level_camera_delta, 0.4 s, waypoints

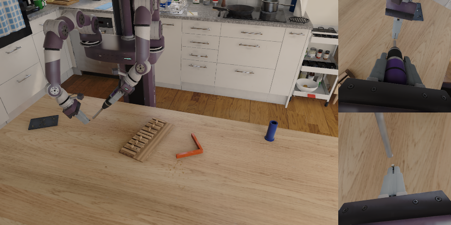R -429 805 1054, 51 86 5, 11 -1 -99, 2. L -280 682 1073, -70 71 -9, -12 1 99, 36. Base. Camera 876, 0 58 81, 100 0 0

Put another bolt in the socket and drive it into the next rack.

R514497502501500500498 L500499500500500500490 B500499500
